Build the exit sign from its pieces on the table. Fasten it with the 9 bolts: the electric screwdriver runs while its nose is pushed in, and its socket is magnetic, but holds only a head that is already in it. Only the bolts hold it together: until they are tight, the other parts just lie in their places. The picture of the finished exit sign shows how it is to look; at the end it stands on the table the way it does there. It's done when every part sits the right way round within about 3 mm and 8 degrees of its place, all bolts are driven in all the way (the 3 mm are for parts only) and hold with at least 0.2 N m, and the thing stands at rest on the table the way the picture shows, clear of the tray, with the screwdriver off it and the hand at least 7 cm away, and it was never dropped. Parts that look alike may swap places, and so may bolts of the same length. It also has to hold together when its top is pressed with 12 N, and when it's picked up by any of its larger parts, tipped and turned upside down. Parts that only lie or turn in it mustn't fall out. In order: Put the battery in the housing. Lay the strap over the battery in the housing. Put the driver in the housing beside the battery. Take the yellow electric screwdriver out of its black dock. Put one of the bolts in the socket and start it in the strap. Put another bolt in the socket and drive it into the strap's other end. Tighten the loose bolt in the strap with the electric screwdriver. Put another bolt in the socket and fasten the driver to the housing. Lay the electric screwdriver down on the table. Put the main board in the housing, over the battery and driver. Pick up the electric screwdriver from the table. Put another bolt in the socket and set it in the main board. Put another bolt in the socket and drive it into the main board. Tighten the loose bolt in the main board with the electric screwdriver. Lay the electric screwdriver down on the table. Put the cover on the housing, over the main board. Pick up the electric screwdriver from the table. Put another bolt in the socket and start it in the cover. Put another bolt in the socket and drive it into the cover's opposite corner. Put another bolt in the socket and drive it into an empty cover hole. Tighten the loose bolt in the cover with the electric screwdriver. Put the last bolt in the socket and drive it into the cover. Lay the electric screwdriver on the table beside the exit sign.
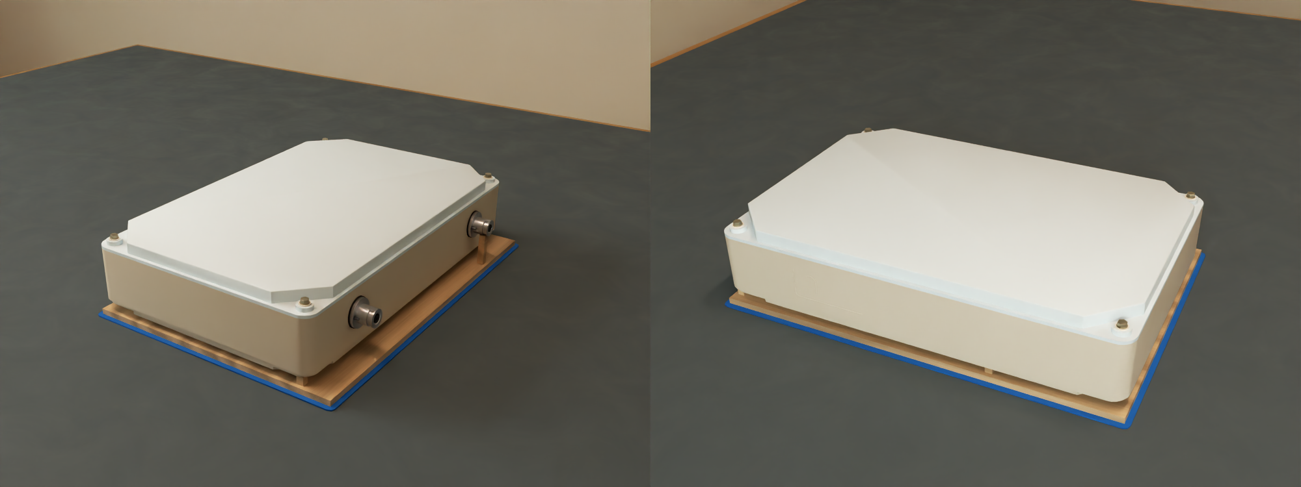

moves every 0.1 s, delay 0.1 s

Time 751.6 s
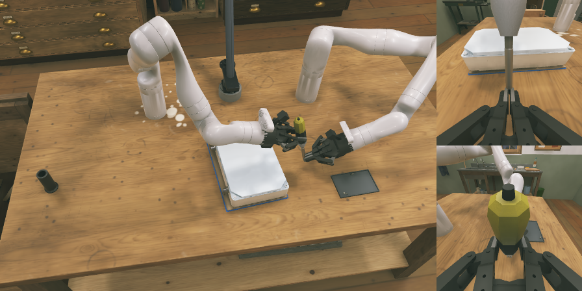C552 R569732438591535521524498403032e460637438 L581767439412545488486500599011e695686500

hold
hold
R498491499 L507497499500500499500
R495483497500501500500 L515494499500500497500
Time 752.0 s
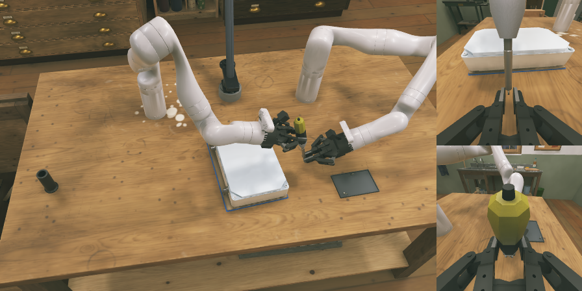C552 R569732438591535521524498403032e460638438 L581767439412545488486500599013e694686500

R491479483499504504500 L521496494501500492500
R487481468499508509500 L520500489503500487504
R485483457499511511500 L517502484503500484500
R485487459499511511500e497479527 L515502483503500484500
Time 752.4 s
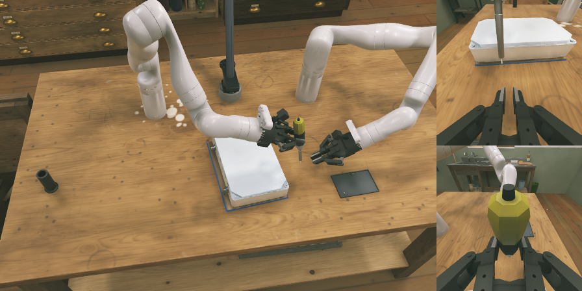C552 R564725428589543514515499401032e456630445 L590766436419557489486500599015e691674499

R487490462500510510500 L514502484503500483496
R488491464500509509500e505488520 L514501485503500482500
R490494470500507507500 L515501483503500482500
R494499481500505505500 L516501483503499482500
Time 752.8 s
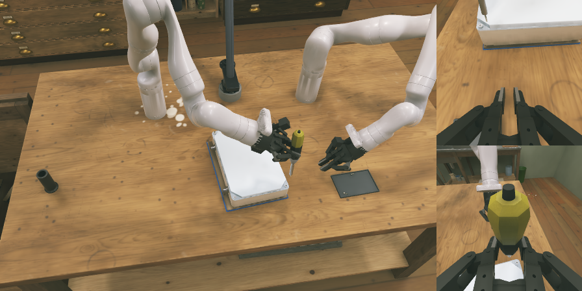C552 R559721413583555502502501400032e456623455 L596767429435576492486499599013e677655490

R497504489500503503500 L517501482503499482500
R499504495 L517500482503500482500
R499505497 L516500481503500481500
R499504499 L514500482502499481500
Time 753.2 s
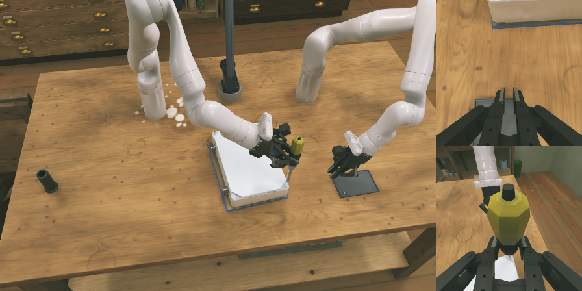C552 R557722409581558499498501400032e458622456 L603767421457590495485498599014e658641481

R499502499 L513501483502499481500
L516501483503499481500
L516501483503500482500
L518502482503500482500
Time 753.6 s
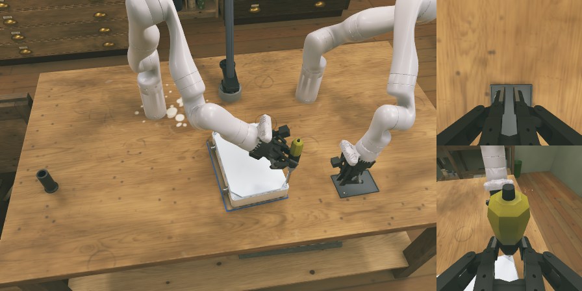C552 R557723408581558499498501400032e458623454 L610768414482598498483499599014e638633473

L514507486502500485500
L508512492501500490500
L504513499
L500508500500500498500
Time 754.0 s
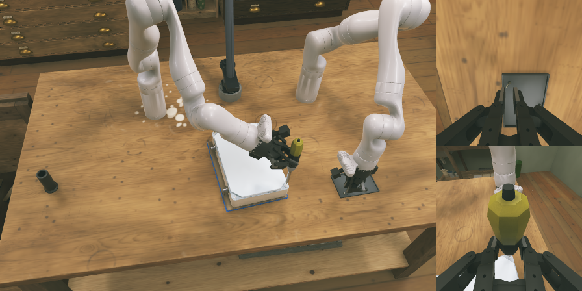C552 R557723408581558499498501400032e458623455 L615771409500600500483500598014e625634466

L500502501
hold
hold
hold
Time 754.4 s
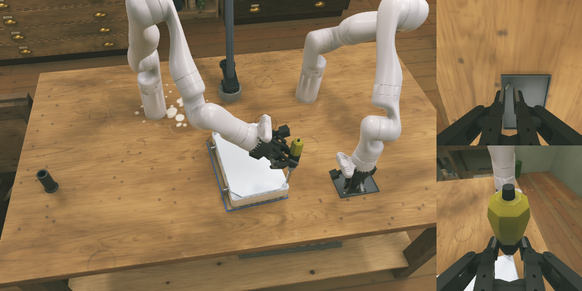C552 R557723408581558499498501400032e458623455 L615772409501600500483500598014e624634464

hold
hold
hold
hold
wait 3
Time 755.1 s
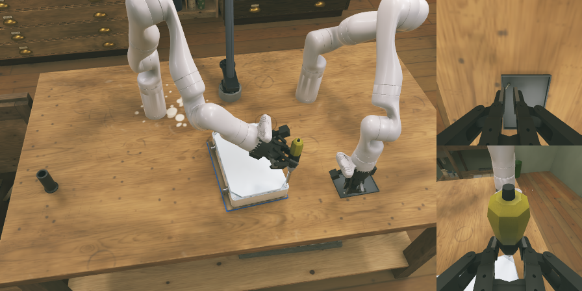C552 R557723408581558499498501400032e458623455 L615772409501600500483500598014e624634464

R500501500 L500502499
R500503500 L499505499
R500504500 L499508499
R500502500 L499507500
R500501500 L500506501
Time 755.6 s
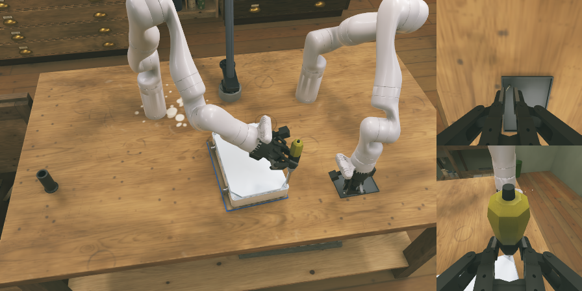C552 R557725408581558499498501400032e458624454 L615774409501600500483500598014e624635463

R500501500 L500505501
L500505503
R500500500 L500503504
L499503506
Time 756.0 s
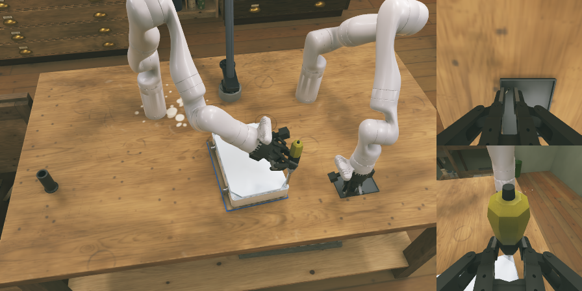C552 R557725408581558499498501400032e458624453 L615776409501600500483500598014e624636462

L499504507
L499504509
L498502508
L498500507
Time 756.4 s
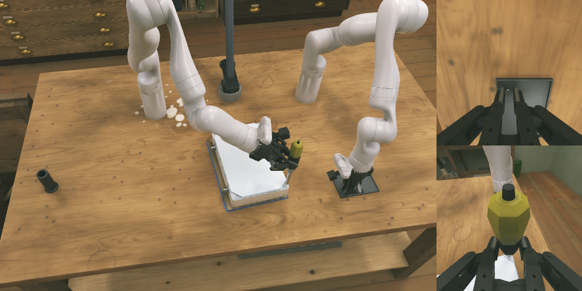C552 R557726408581558499498501400032e458624453 L614776411501600499483501598014e624635463

L499498503
L500495500
L501492498
L500491498
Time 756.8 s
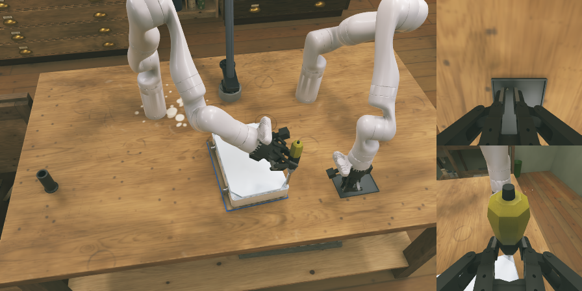C552 R557726408581558499498501400032e458624453 L614775413501600500483500598014e624634464

L500493498
L500493499
L500493499
hold
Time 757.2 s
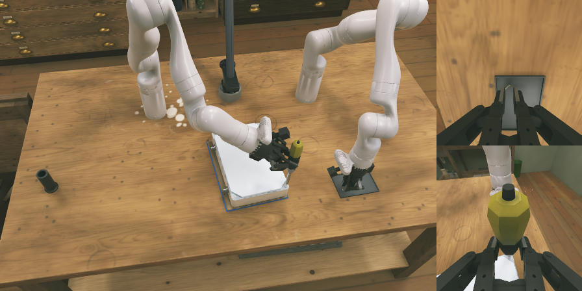C552 R557726408581558499498501400032e458624453 L614772412501600500483500598014e623633466

L500499500
hold
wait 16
L500499500500500500496
L500496500500503500500
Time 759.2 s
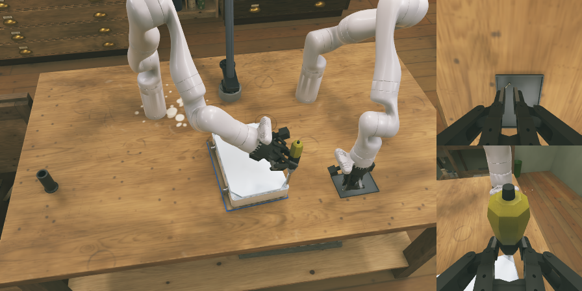C552 R557726408581558499498501400032e458624453 L614771412501600500483500598014e623632466

L501493499500507500500
R499500500 L502493498500511499500
R499502500 L502496499501515499500
R499503500 L501498498500517499500
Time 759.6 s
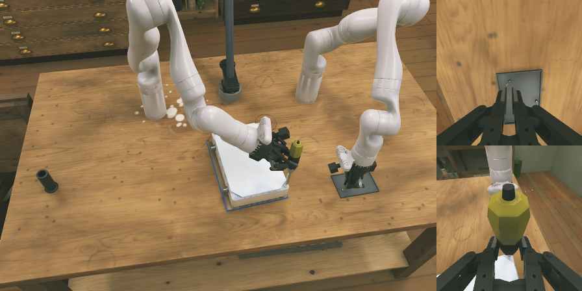C552 R557726408581558499498501400032e458624453 L614769412501600500495500600009e624632467

R499502499 L502499498500517499500
L500498499500516499500
L501498499500516499500
R500500500 L501500499500517499500
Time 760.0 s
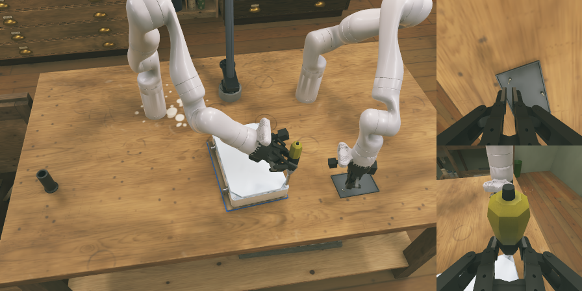C552 R557727408581558499498501400032e458625452 L614768411503600500519500598009e626632468

L502502499500517499500
L500506499500512500500
L500510500500506500500
L500509500
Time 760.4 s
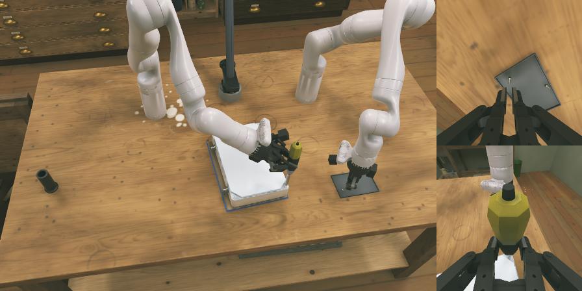C552 R557727408581558499498501400032e458625452 L615769410503600499539500592009e629633467

L500503500
hold
hold
hold
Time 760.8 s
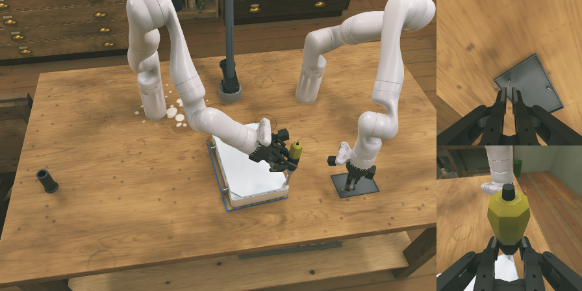C552 R557727408581558499498501400032e458625452 L614771411503600499540500592009e629635466

hold
hold
hold
hold
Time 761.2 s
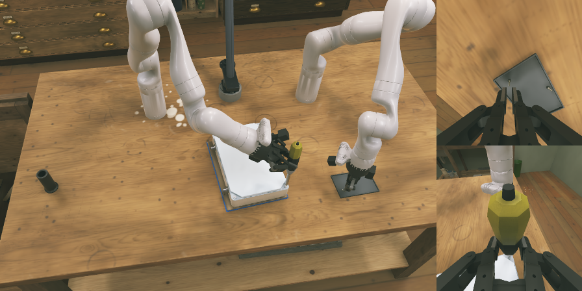C552 R557727408581558499498501400032e458625452 L614771411504600499540500592009e629635466

hold
hold
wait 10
L500502500500501500500
R499502500 L501507500500503500500
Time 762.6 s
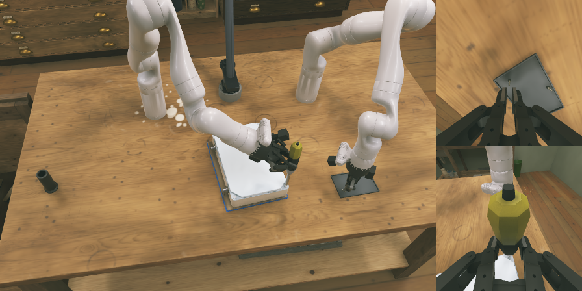C552 R557727408581558499498501400032e458625452 L614771411503600499540500592009e629635466

R499503500 L502511500500503500500
R499503500 L501512500500502500500
L500509500
L500506500
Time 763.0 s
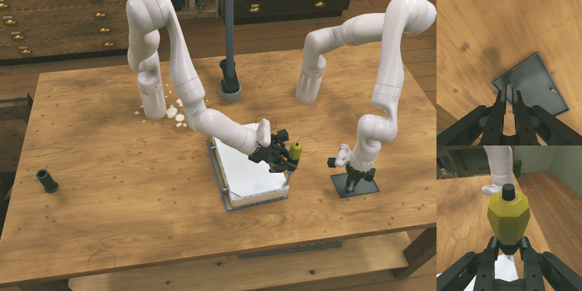C552 R557728408581558499498501400032e458625452 L615775410503600499543500590009e630637464

L501504500
L501503501
L501503501
hold
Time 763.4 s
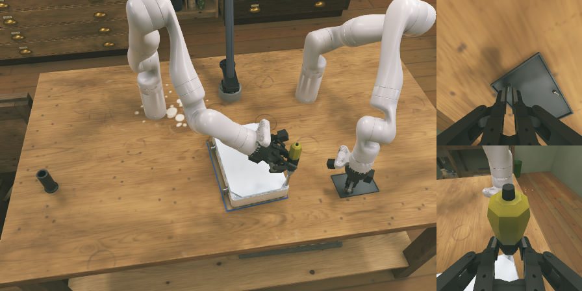C552 R557728408582558499498501400032e458625451 L615776410503600498543500590009e630637464

L501503501500500499491
hold
L501503501501500500500
hold
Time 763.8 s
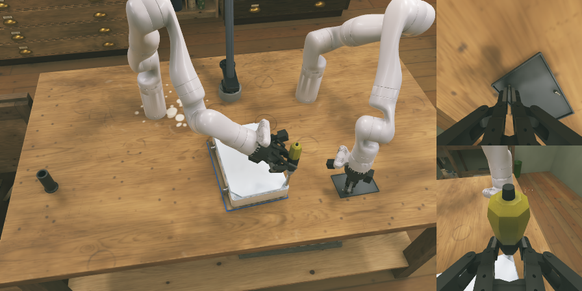C552 R557728408582558499498501400032e458625451 L615776410504600497544501590000e629637464

hold
hold
R500499500500500500500 L500500500500500500500
hold
hold
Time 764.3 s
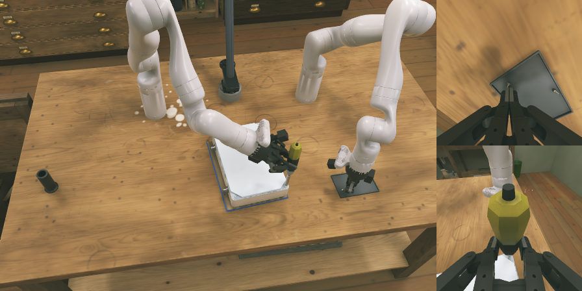C552 R557728408582558499498501400032e458625451 L616776410504600498543500590000e630637464

hold
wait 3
R502500500
R502500501499500501500
hold
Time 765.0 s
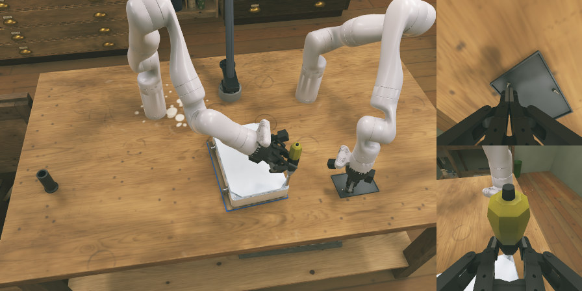C552 R557728408581558499498501400032e458625451 L616776410504600498543500590000e630637464

hold
hold
hold
hold
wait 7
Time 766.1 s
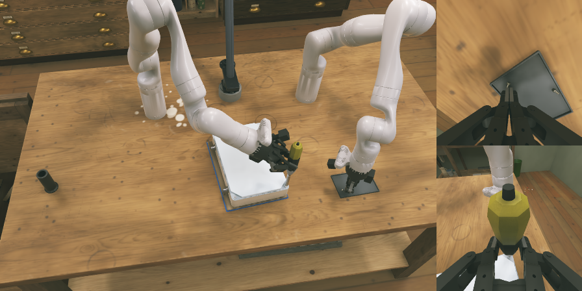C552 R557728408581559498498500400032e459625452 L616776410504600498543500590000e630637464

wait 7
R500501500
R500503500
R499505500
R499506500
hold
R500505500
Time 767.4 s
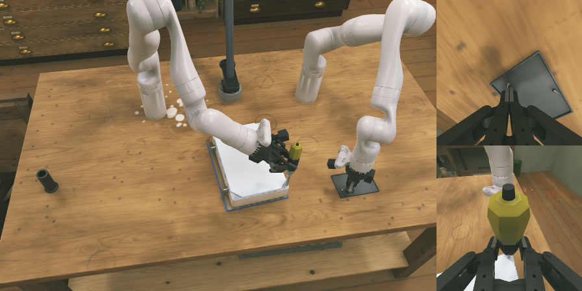C552 R557728408581558498498500400032e458625452 L616776410504600498543500590000e630637464

hold
hold
hold
hold
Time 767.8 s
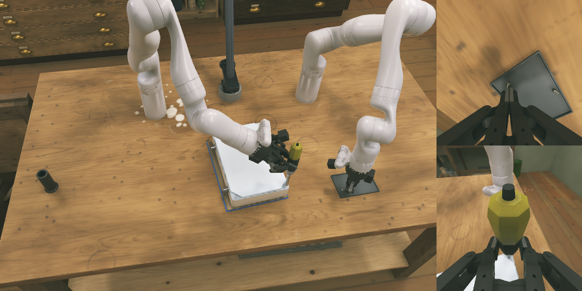C552 R557729408581558498498500400032e458625452 L616776410504600498543500590000e630637464

hold
hold
R500505500
hold
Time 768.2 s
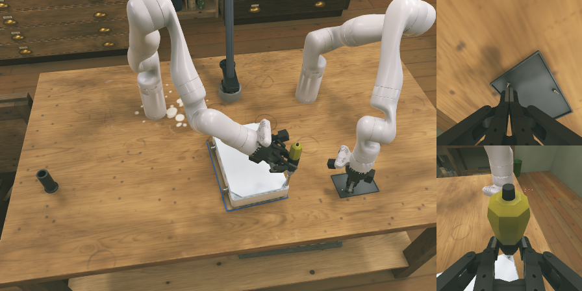C552 R557729408581558498498500400032e458625451 L616776410504600498543500590000e630637464

hold
hold
hold
R499505500
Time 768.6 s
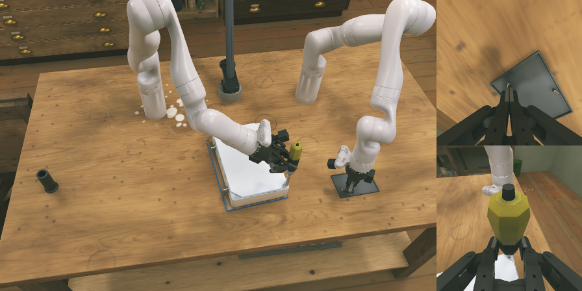C552 R557729408581558498498500400032e459625451 L616776410504600498543500590000e630637464

hold
hold
hold
hold
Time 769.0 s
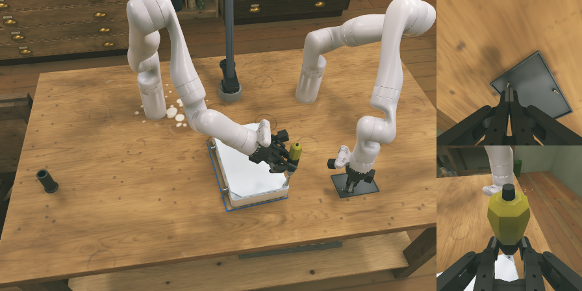C552 R557729408581558498498500400032e458625451 L616776410504600498543500590000e630637464

hold
R500505500
hold
hold
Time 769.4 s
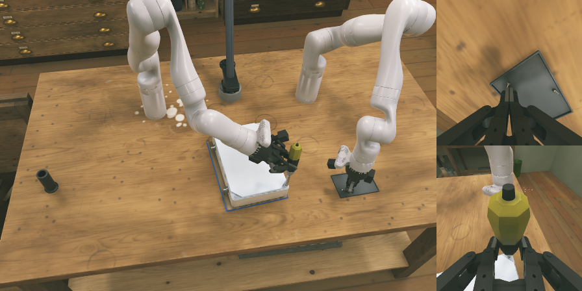C552 R557729408581558498498500400032e458625451 L616776410504600498543500590000e630637464

L500500500500500500514
L500500500500500500513
hold
hold
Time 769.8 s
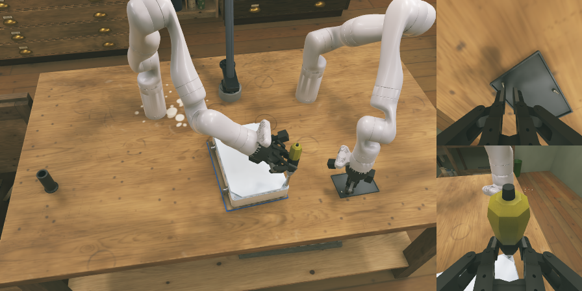C552 R557729408581558498498500400032e459626451 L616776410504600498543500590015e630637464

L500499500
R500505500 L500493500
L499486500
L499481500
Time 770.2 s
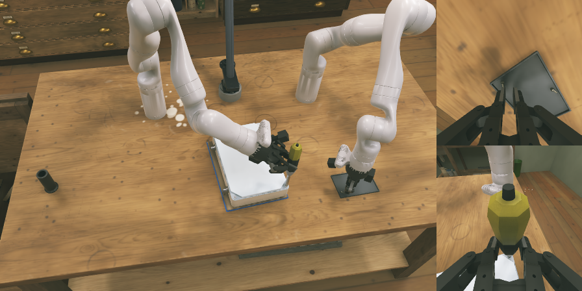C552 R557729408581558498498500400032e459626451 L615774411504600498544500590013e630637464

L500484501
L500496500
L499506499
R499505500 L499507500501500500500
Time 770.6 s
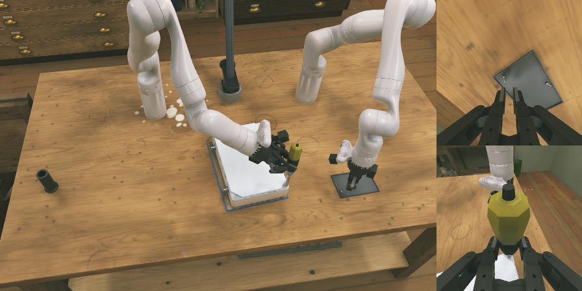C552 R557729408581558498498500400032e459626451 L615770411504600498543500590013e630634468

hold
hold
hold
R500505500
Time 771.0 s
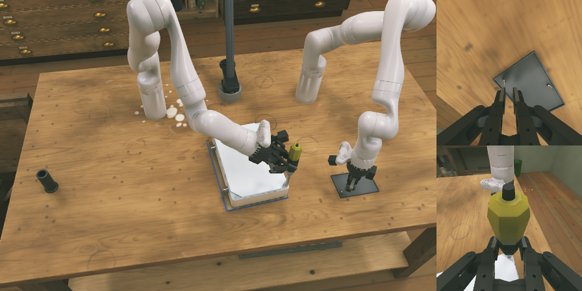C552 R557730408581558498498500400032e458626451 L615771410504600499543499590013e629635466

hold
hold
hold
hold
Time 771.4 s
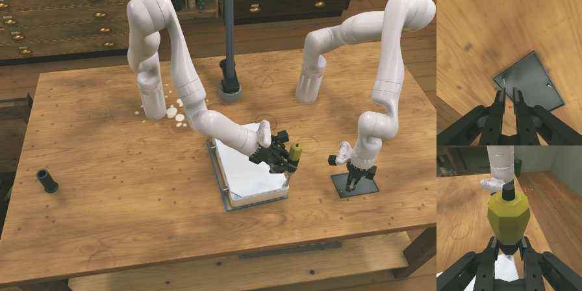C552 R557730408581558498498500400032e459626451 L615771411504600499543499590013e629635466

hold
hold
hold
hold
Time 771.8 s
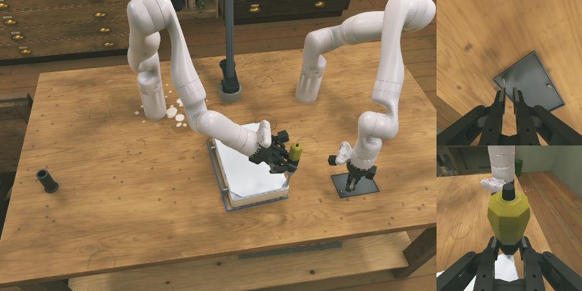C552 R557730408581558499499499400032e459626451 L615771411504600499543499590013e629635466

R500505500501501500500
hold
hold
L499501499500499500497
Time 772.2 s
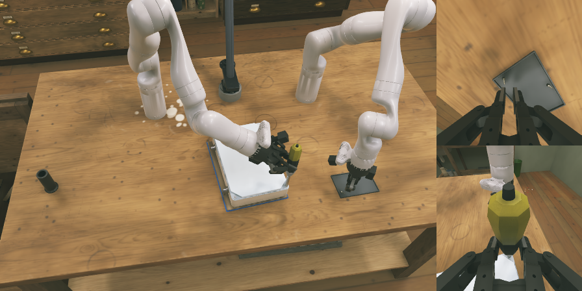C552 R557730408581558499498500400032e459626451 L615771411504600499543499590013e629635466

L497505498500494500500
L495509496500490500500
L497511496500491500500
L498510496500494500500
